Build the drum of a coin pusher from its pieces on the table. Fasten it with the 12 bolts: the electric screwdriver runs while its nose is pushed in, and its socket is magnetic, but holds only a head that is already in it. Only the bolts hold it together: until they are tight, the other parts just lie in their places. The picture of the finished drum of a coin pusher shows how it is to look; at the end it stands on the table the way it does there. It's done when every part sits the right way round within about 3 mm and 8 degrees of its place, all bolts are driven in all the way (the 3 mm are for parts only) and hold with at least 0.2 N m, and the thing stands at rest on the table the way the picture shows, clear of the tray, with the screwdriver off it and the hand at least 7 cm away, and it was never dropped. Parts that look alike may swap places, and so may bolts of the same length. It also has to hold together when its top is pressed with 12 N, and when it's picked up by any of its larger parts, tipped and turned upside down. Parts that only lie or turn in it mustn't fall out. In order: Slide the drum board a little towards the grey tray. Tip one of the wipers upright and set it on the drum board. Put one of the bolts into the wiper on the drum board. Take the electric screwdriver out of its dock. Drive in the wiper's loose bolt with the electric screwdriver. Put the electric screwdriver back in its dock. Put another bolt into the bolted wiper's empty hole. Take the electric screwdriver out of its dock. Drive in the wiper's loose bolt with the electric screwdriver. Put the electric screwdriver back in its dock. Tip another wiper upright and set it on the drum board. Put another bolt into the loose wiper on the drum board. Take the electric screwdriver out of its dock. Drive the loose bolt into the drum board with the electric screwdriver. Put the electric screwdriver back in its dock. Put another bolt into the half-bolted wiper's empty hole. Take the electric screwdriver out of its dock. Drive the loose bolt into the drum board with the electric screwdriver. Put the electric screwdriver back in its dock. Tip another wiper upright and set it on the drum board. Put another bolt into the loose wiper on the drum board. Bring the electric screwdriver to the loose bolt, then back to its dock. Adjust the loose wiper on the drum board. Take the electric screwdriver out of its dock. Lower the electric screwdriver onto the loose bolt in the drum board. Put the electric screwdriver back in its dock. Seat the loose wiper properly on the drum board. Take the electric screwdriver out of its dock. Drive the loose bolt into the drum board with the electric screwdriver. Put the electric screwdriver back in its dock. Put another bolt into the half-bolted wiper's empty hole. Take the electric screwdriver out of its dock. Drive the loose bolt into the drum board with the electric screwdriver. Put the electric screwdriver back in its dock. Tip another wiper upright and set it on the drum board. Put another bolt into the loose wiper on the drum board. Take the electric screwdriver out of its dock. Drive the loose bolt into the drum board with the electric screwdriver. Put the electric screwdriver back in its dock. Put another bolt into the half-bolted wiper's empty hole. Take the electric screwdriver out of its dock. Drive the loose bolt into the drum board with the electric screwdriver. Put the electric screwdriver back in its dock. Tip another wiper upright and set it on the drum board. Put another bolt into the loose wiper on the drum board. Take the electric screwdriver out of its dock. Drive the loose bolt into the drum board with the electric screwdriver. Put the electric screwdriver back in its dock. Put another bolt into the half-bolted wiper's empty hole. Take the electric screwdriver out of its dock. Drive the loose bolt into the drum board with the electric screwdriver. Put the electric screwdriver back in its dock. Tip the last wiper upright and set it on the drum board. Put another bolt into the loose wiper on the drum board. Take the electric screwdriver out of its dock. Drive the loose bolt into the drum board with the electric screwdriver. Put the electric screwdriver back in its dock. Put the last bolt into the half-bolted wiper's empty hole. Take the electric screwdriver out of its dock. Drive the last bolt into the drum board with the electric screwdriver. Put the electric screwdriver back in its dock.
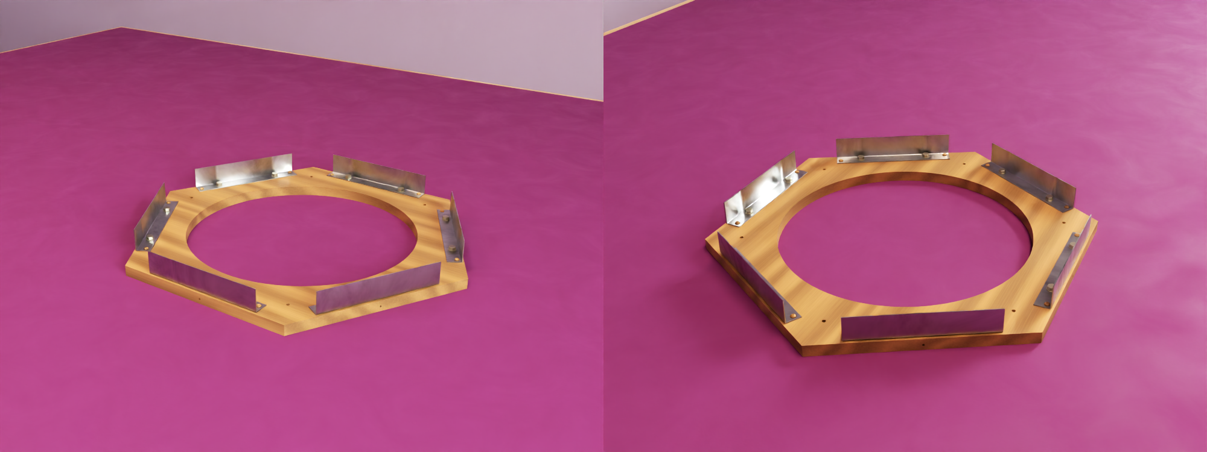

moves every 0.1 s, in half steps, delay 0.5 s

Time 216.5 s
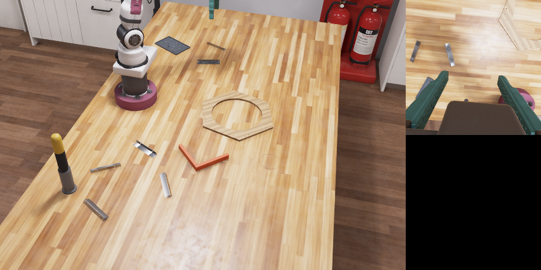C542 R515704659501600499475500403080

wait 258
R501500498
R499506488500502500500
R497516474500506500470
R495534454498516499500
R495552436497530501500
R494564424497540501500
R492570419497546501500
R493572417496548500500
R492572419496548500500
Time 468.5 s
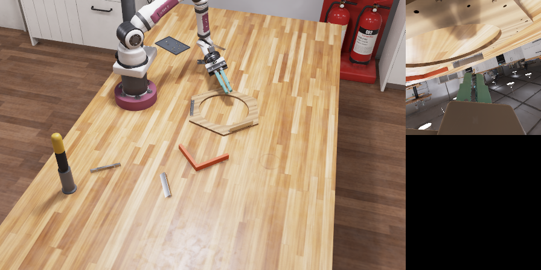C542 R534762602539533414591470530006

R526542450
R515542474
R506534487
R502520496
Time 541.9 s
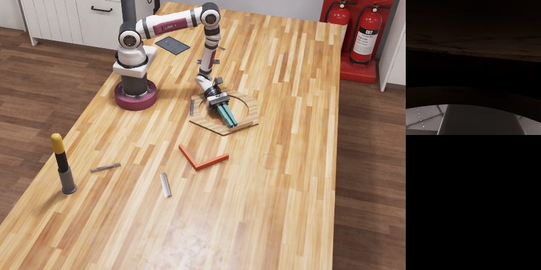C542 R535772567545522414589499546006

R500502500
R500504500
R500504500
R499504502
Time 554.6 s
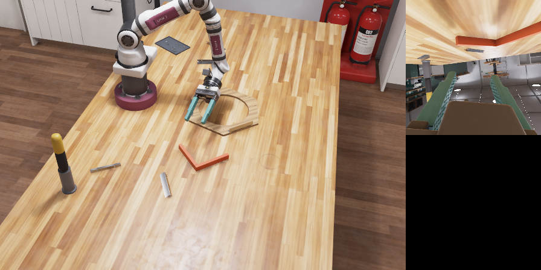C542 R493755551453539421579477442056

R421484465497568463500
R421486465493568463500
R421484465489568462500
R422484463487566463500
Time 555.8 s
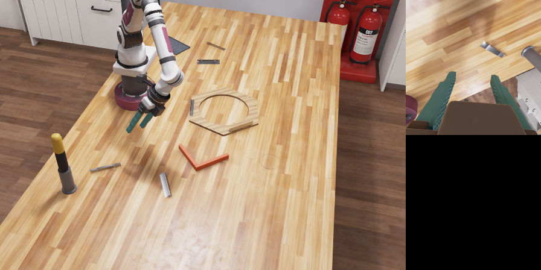C542 R443745529455589503432468434056

R413484459460562477500
R410484457460556481500
R403484452467546486500
R414496439477532493500
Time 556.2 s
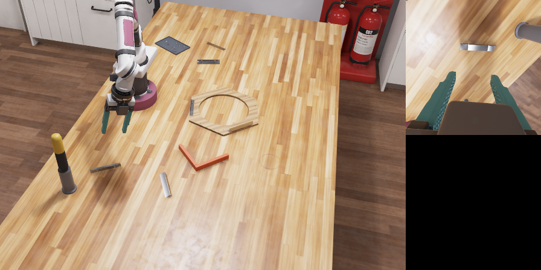C542 R426743522479598498405479478056

R438514420
R461526415
R472522423
R481512442
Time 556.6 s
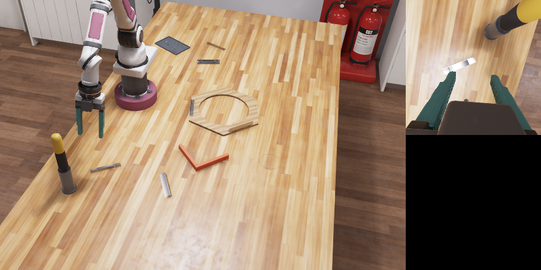C542 R409740514491597478402495521056

R488506461
R493504477497500501500
R497502488
hold
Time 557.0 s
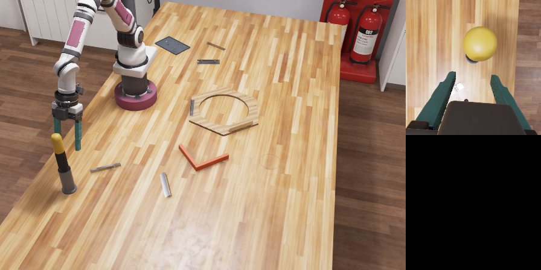C542 R397743499491596474405499531056

hold
R500500500500500500460
R500500500500500500460
R500500500500500500460
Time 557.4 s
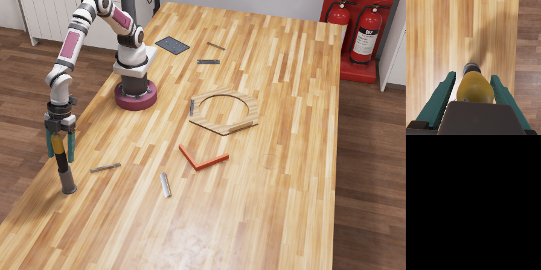C542 R394744492490596473405499531056

R500500500500500500460
R498500499500500500470
hold
hold
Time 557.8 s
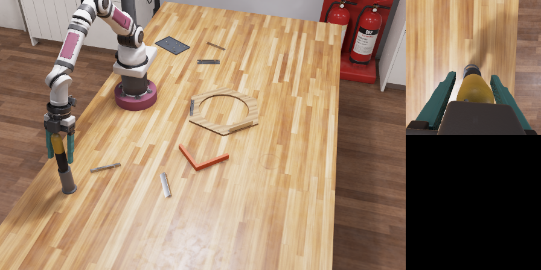C542 R394744492490596473405499531049

hold
hold
hold
hold
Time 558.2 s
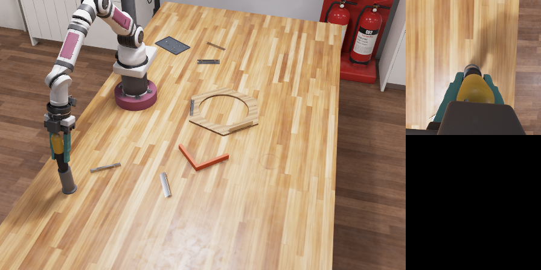C542 R395744492490596473405499531031

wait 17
R498486499
R498466499
R500440500
R502422501
R502422501
R501430498
R501444498
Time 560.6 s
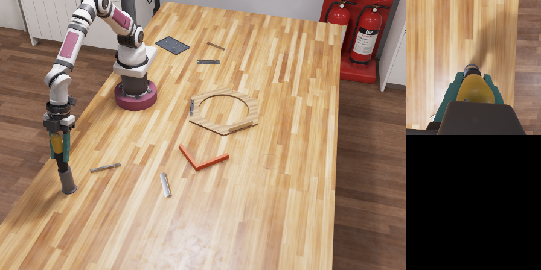C542 R394741492490596473405499531031

R502456501
R512474508
R526486515
R543494522500498500500
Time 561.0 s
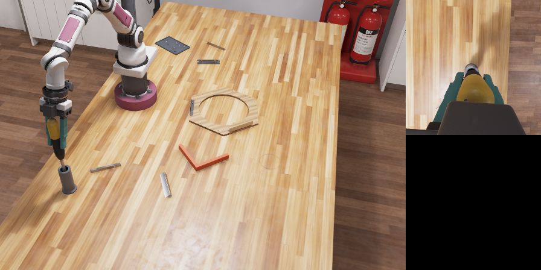C542 R394728492490596473405499531031

R554498530500494500500
R571502538501490498500
R587504546503488499500
R596504550504486500500
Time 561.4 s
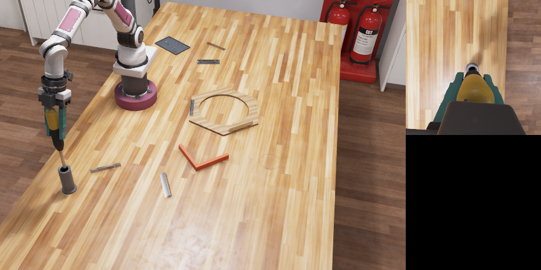C542 R397721493490596473405499532031

R601506552503484499500
R601508552504482497500
R603508553504482497500
R600508554504482497500
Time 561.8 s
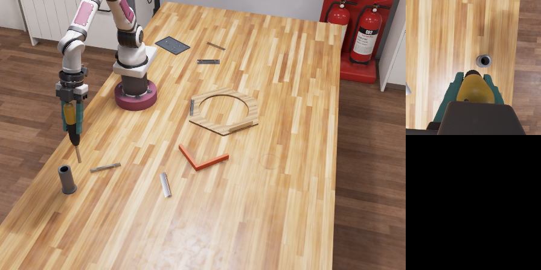C542 R408721499491595472404499527031

R600508554503482499500
R600508554503482499500
R600508554503482499500
R600508554503482499500
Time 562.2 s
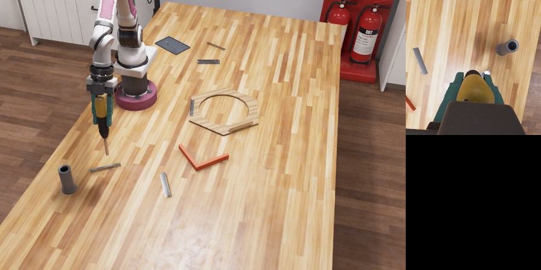C542 R429722510494596472401498516031

R600508554501482498500
R601510557502482496500
R601510557502480496500
R600508556503480499500
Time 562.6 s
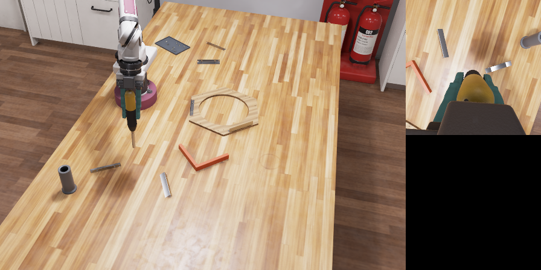C542 R452725522497596472400497502031

R600508556501480498500
R600508556502482496500
R599510558502482496500
R599510558501480498500
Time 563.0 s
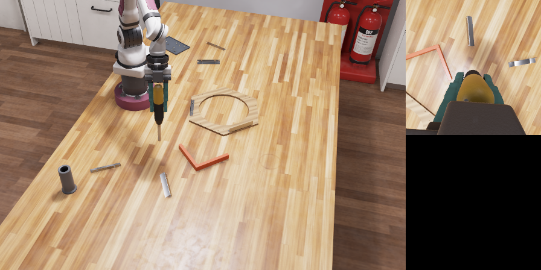C542 R473727533501596472401497489031

R600510556501480498500
R600510556502480496500
R600512556502480496500
R601512557500482496500
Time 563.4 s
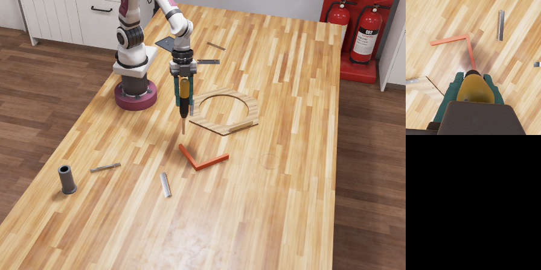C542 R490728543504596472402498478031

R600514556500482496500
R592514553502486496500
R582514546501490498500
R558516532501494498500
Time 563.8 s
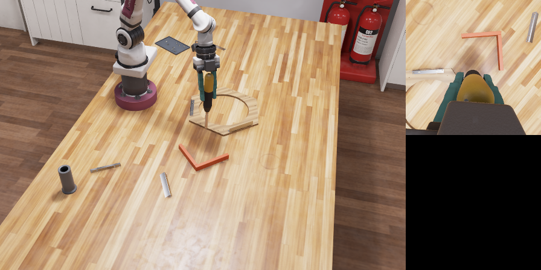C542 R513731556508596473407498464031

R532522517
R513518506
hold
hold
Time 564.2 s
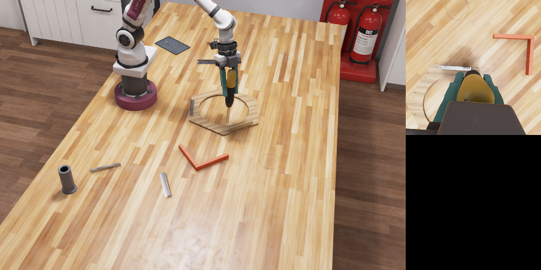C542 R532734566512596473411498455031

hold
hold
hold
hold
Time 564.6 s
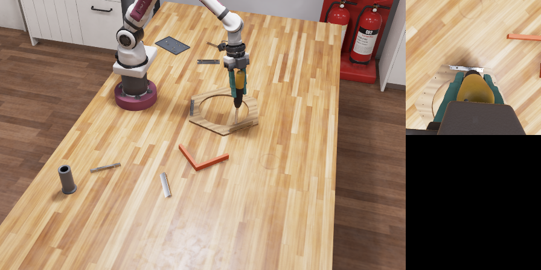C542 R536738568513596474411499454031

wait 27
R499502497
R494510490
R486520482
R487518485
hold
hold
hold
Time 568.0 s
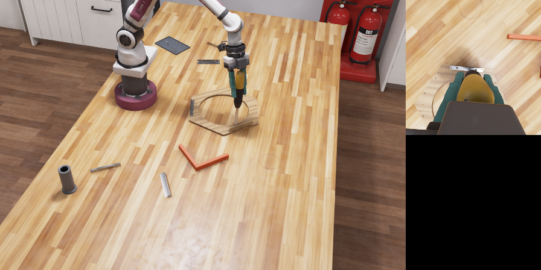C542 R536738568513596474411499454031

hold
hold
hold
hold
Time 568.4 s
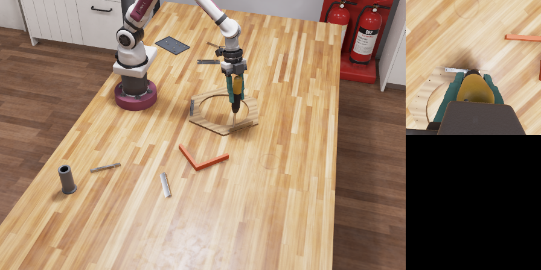C542 R534741565513596474411499454031

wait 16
R500502500
R500506500
R500506500
hold
R500500500
hold
hold
hold
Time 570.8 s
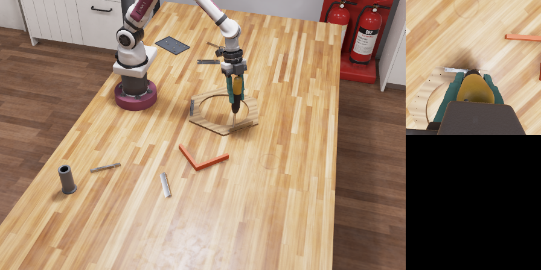C542 R534742565513596474411499454031

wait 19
R500502500
R500504500
R500506500
R500508500
R500508500
hold
hold
hold
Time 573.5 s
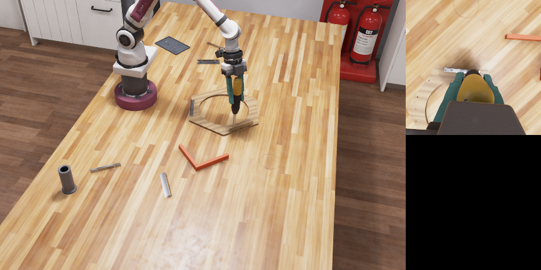C542 R534743565513596474411499454031

hold
R500506500
hold
hold
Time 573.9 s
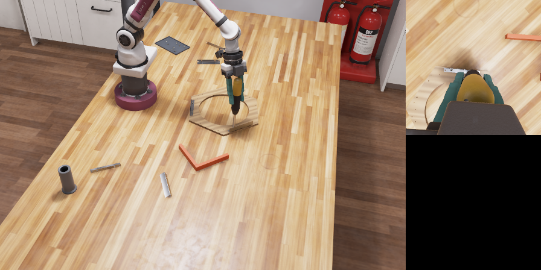C542 R534743565513596474411499454031

hold
hold
R498506499
hold
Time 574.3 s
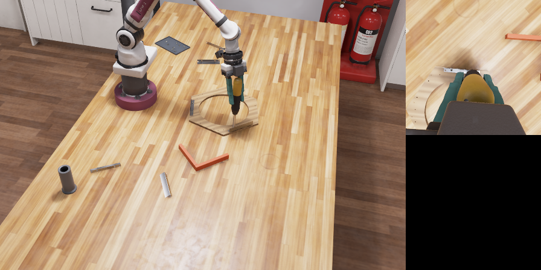C542 R534743565513596474411499454031

hold
R500506500
hold
hold
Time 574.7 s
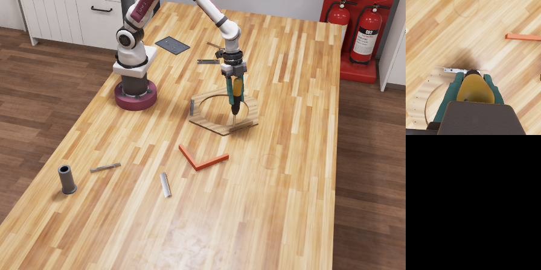C542 R534743565513596474411499454031

hold
R500506500
hold
hold
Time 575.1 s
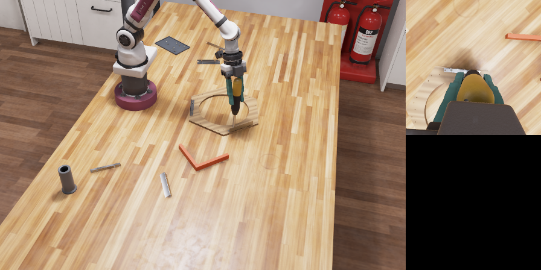C542 R534743565513596474411499454031

hold
hold
hold
R500506500
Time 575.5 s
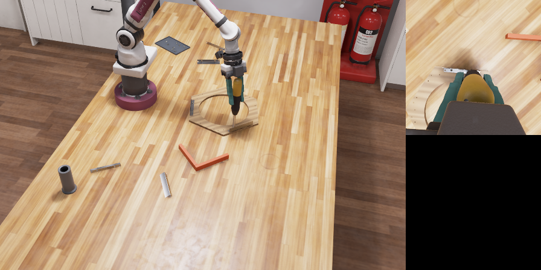C542 R534744565513596474411499454031

hold
hold
hold
R500506500
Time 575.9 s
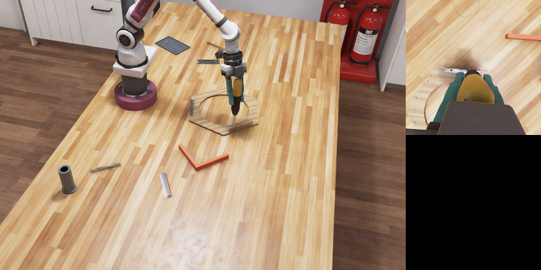C542 R534744565513596474411499454031

hold
hold
hold
hold
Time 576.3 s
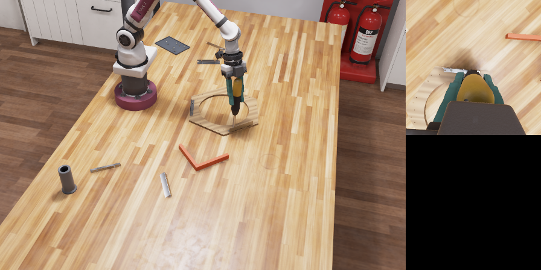C542 R534744565513596474411499454031

hold
hold
hold
hold
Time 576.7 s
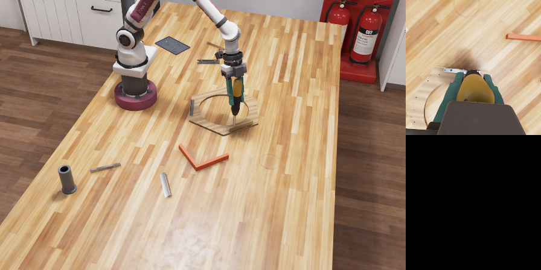C542 R534744565513596474412499453031

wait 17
R502506501500500500500
R504506502499500502500
R506506505497500505500
R508506506495502506500
R510506507494500508500
R510506507493500510500
R512506508492500512500
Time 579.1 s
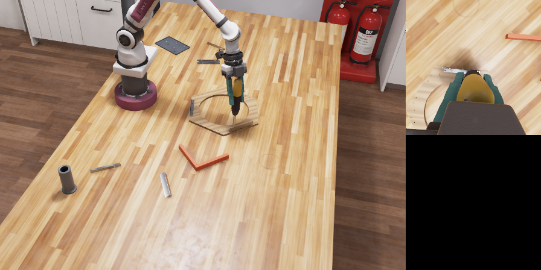C542 R534744566512596473411498454031

R512508508492500512500
R512508508493500510500
R510508507493500510500
R510508507493500510500
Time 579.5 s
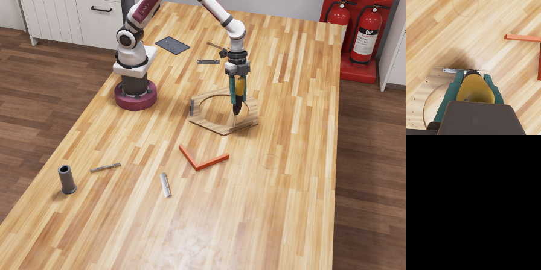C542 R536744567506595470412491454031

R508508506494500508500
R508508506494500508500
R508508506494498508500
R506508505494498508500
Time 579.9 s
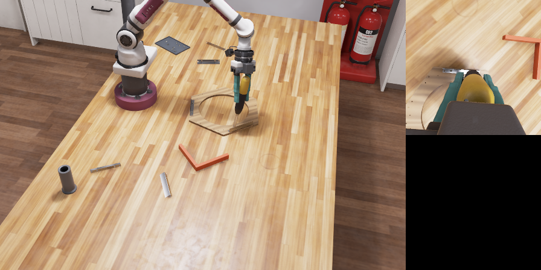C542 R539744569498593464413481455031

R507508503495500506500
R507508503497500507500
R507508503495500506500
R506508505495500506500
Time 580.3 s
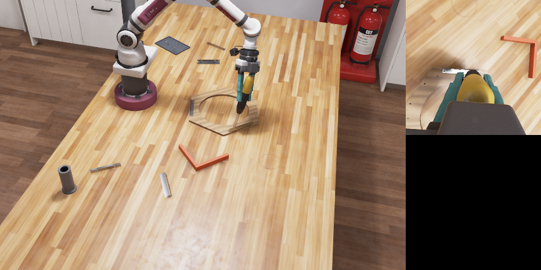C542 R541744570492591460414473456031

R507508503495500506500
R505508503495500506500
R505508503495500506500
R505508503495498506500
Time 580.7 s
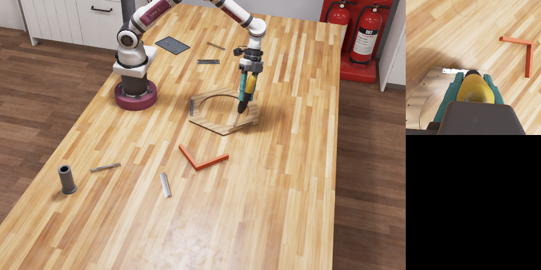C542 R543745571487589457416467457031

R505508503495498506500
R504508502496500505500
R504508502496500503500
R502504501498500504500
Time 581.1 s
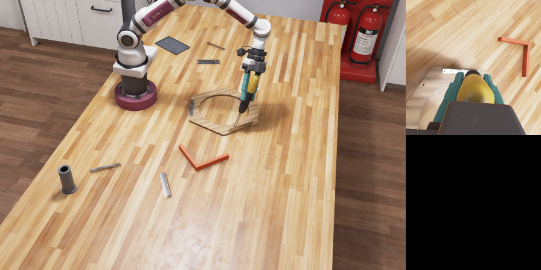C542 R544746572482587454418461459031

R503500499
R503496499500500500500
R502494501
R504490502
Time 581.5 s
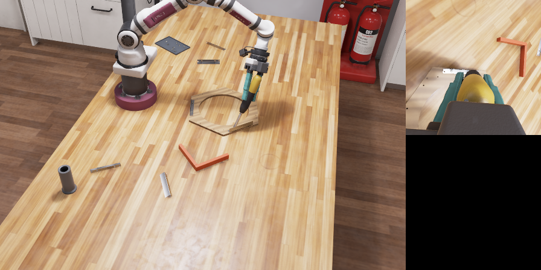C542 R545746573479585451419457460031

R506484505
R508482506
R508480506
R505484504
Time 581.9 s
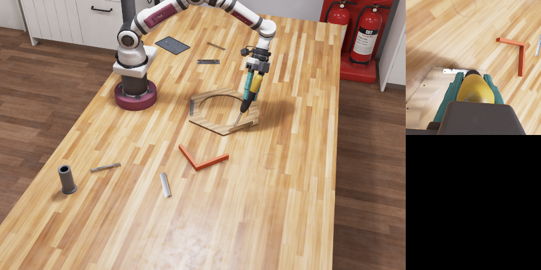C542 R546746573478584451420456460031

hold
hold
hold
hold
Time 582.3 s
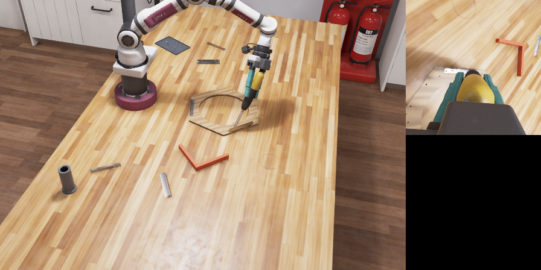C542 R547742574478584451420456460031

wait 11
R496490498
R491478496
R470472479502502501500
R440476458504506500500
R421480443509512500500
R415480436511516501500
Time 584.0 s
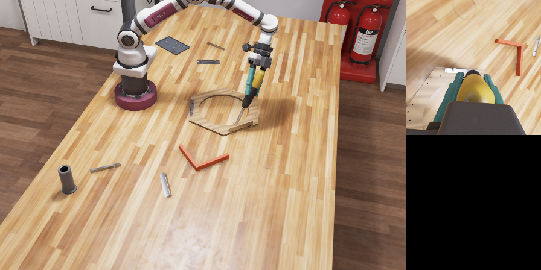C542 R547742575478584451420456460031

R414480433513518500500
R412480434512516499500
R409482435510516498500
R409482435511516496500
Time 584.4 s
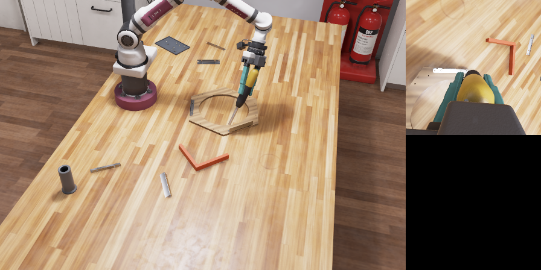C542 R537737567477586455418458461031

R408484437509518495500
R407484439509518495500
R409484439507516494500
R408482441505516494500
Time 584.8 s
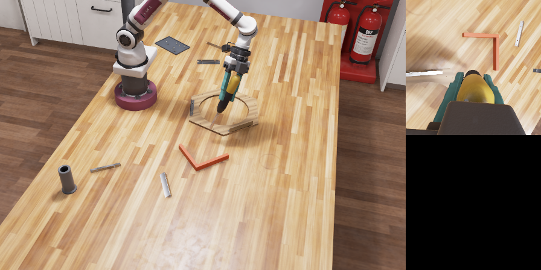C542 R519733553474590466413463467031

R406482442505516494500
R403482443503516493500
R402484445503516493500
R402484445502516492500
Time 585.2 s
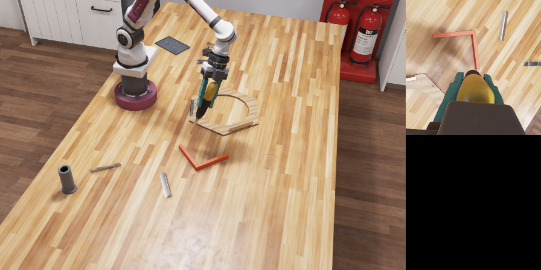C542 R502731542475593475408469475031

R401486447500516491500
R400486450500516491500
R399486452499516493500
R397484451497516492500
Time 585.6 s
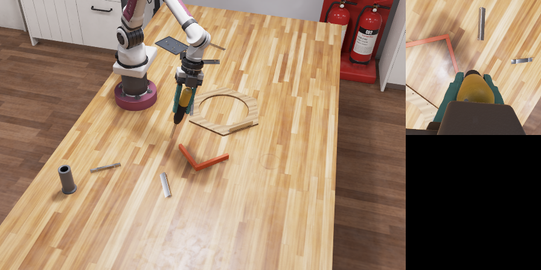C542 R480728529479596482404477485031

R397484451494516493500
R396486453494516493500
R397486456492518494500
R394486457492518494500
